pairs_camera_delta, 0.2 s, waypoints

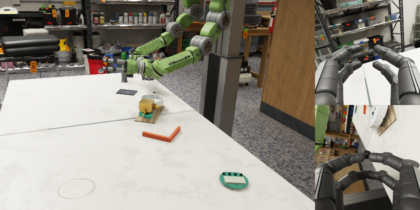R -26 -171 1728, 47 62 -62, -42 78 46, 5, tips 18 -11 131, 18 10 131, -18 6 129, -18 -6 129. L -243 -187 1337, -98 -7 -21, -20 -12 97, 22, tips 18 19 147, 18 -19 147, -18 -19 147, -18 19 146. Base. Camera 1355, 3 -93 -37

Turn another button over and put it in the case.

R: position x=-7 y=-10 z=-7 rotation rx=-2.8 ry=+5.8 rz=-5.4 grip=-5 thumb thumb_x=+0 thumb_y=+8 thumb_z=-5 index index_x=+0 index_y=-11 index_z=-6 middle middle_x=+0 middle_y=-7 middle_z=-4 ring ring_x=+0 ring_y=+7 ring_z=-4 | L: position x=+2 y=-6 z=+46 rotation rx=+1.1 ry=+9.5 rz=+4.5 grip=+1 thumb thumb_x=+0 thumb_y=+0 thumb_z=+0 index index_x=+0 index_y=+0 index_z=+0 middle middle_x=+0 middle_y=+0 middle_z=+0 ring ring_x=+0 ring_y=+1 ring_z=+1 | base forward=+0 left=+0 turn_left=+0.0
